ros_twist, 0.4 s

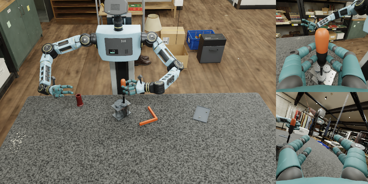R 504 -310 262, 47 83 30, 75 -56 36, 59, tips 19 -38 131, 19 37 131, -19 37 131, -19 -37 130. L 463 49 258, -25 -96 -16, -97 25 0, 24, tips 19 20 131, 19 -20 130, -19 -19 130, -19 18 130. Base. Camera 1596 121 1146, -77 1 -63, 1 100 0

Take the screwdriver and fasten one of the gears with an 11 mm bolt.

right_twist: {linear: {x: 0.000, y: 0.000, z: 0.000}, angular: {x: 0.00, y: 0.00, z: 0.00}}
right_gripper: {position: 0.059}
right_thumb: {thumb_x: 0.000, thumb_y: 0.000, thumb_z: 0.000}
right_index: {index_x: 0.000, index_y: 0.000, index_z: 0.000}
right_middle: {middle_x: 0.000, middle_y: 0.000, middle_z: 0.000}
right_ring: {ring_x: 0.000, ring_y: 0.000, ring_z: 0.000}
left_twist: {linear: {x: 0.000, y: 0.003, z: -0.006}, angular: {x: 0.00, y: 0.00, z: 0.00}}
left_gripper: {position: 0.009}
left_thumb: {thumb_x: 0.000, thumb_y: 0.000, thumb_z: 0.000}
left_index: {index_x: 0.000, index_y: 0.000, index_z: 0.000}
left_middle: {middle_x: 0.000, middle_y: 0.000, middle_z: 0.000}
left_ring: {ring_x: 0.000, ring_y: 0.000, ring_z: 0.000}
cmd_vel: {linear: {x: 0.000, y: 0.000}, angular: {z: 0.000}}
